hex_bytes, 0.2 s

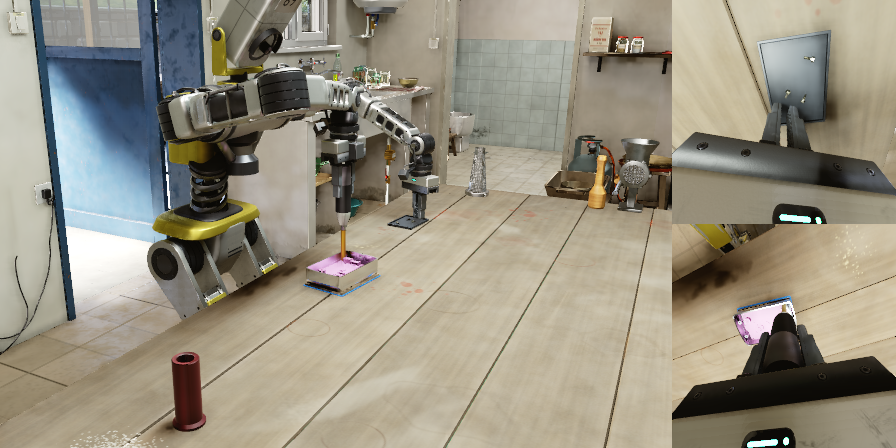R 20 358 1469, 1 100 0, 59 0 81, 36. L 250 528 1875, 1 100 0, -58 1 82, 10. Base. Camera 553, 0 29 96, 100 -1 0

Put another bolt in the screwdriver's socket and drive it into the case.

8008106D9800800800C268637F986C800800800E8D800800800
